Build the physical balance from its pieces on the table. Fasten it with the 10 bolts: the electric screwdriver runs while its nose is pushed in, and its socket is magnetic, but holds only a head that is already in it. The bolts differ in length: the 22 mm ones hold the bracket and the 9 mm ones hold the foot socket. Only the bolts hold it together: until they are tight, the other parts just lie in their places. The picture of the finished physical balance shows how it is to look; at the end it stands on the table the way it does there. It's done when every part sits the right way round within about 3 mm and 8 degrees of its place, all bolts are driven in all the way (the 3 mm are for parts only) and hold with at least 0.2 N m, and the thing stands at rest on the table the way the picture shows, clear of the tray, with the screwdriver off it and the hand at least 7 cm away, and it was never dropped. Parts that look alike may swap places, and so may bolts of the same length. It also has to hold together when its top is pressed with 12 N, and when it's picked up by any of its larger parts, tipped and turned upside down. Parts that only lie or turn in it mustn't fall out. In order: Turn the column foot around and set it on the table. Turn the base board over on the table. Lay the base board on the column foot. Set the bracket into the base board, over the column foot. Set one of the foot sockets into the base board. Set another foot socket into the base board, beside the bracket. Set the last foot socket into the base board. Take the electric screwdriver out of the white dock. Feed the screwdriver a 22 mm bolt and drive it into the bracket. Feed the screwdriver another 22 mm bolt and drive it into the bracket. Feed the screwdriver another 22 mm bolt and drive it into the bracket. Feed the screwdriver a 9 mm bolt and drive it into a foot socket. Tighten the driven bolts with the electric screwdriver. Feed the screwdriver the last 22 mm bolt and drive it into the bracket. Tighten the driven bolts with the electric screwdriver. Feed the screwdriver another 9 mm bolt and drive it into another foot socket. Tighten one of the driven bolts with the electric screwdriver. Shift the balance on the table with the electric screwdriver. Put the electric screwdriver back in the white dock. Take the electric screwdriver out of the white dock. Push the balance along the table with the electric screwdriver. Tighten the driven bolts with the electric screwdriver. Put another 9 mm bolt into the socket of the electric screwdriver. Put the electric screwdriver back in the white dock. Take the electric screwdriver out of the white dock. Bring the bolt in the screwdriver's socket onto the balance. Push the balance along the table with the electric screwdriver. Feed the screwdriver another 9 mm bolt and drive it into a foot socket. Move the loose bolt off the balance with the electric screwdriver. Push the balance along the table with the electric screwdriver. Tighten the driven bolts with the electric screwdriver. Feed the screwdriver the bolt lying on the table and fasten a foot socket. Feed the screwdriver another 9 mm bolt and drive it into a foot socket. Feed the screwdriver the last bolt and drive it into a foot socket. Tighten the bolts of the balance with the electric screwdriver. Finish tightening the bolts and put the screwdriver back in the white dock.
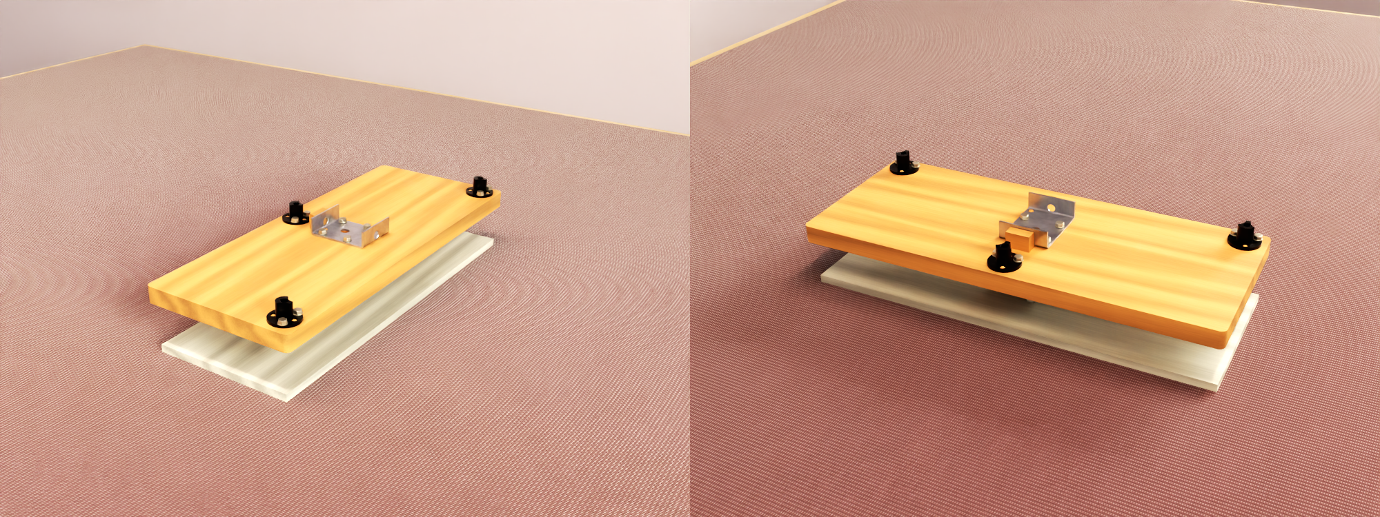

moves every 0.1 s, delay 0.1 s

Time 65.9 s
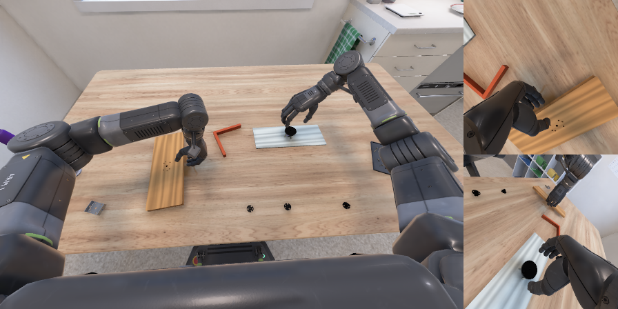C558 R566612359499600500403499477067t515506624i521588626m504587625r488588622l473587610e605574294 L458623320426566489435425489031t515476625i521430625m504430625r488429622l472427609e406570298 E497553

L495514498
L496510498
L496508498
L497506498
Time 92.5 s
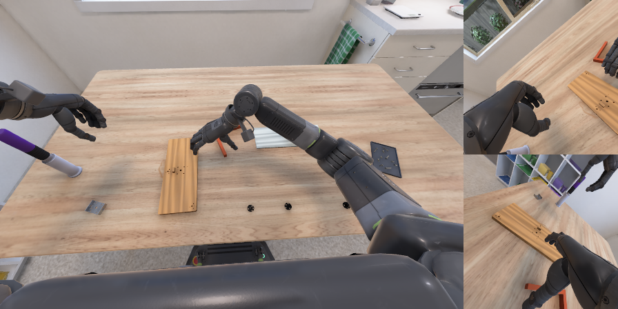C558 R482616326501600497401500488096t515476616i521620614m504623613r488625609l471620589e573590304 L407578322505600497505497400032t515477624i521430625m504430625r487429622l473427609e363551236 E497553

R450504478500502500500t500496498m500501500r500499501l500499501 L492485502502483506500
R450502478500502501500t500496498i500502500m500500501 L495489501501489504500
R454501480t500498499i500502499m500501500r500499501l500499501 L497494500500494502500
R461500483500501500500t500503501i500498501m500498501
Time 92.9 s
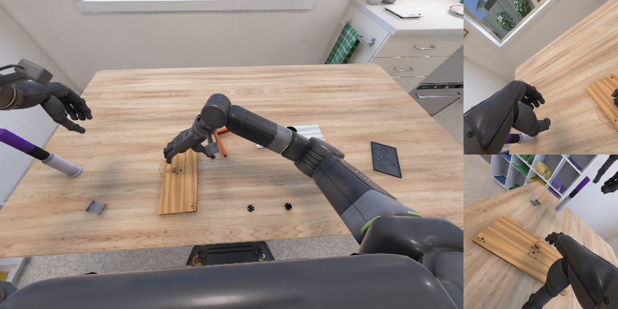C558 R464618318501600496400500490096t515472614i521623613m504624614r488624610l471619590e561591304 L404573323500600499522499402032t515477624i521430625m504430625r487429622l473427609e364553240 E497553

R471500487500501500500t500500499i500499501m500499501
R480499491 L502499499500500501500
R489499495500501501500
Rt500499500
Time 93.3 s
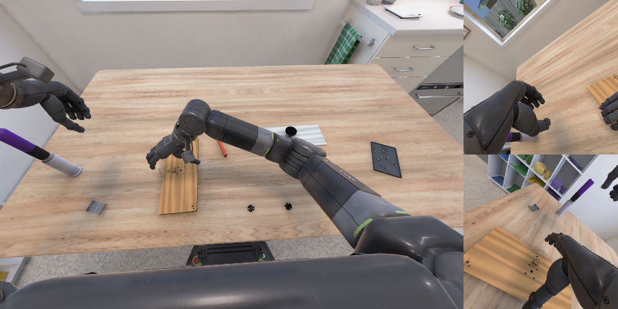C558 R453618314501600496400501491096t515472613i521622614m504623615r488623611l471619590e550591304 L404573323499600499523500403032t515477624i521430625m504430625r487429622l473427609e365553241 E497553

hold
hold
hold
hold
hold
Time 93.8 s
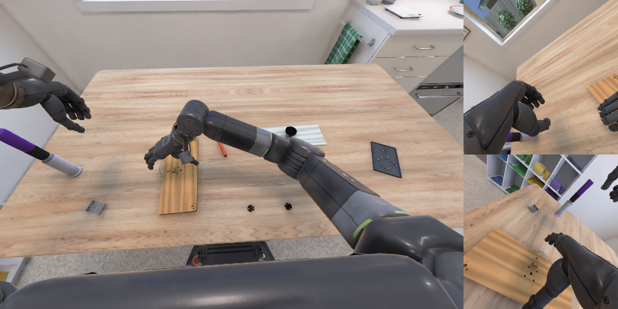C558 R452618314500600496400500492096t515471613i521622614m504623615r488623611l471619590e549591304 L404573323499600499523499403032t515477624i521430625m504430625r487429622l473427609e365554241 E497553

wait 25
Rt500501500r500499500
R501502499
R502506500i500499500m500499500r500499501
R504513500i500498501l500499501
R505519500t500503502i500496502m500498501
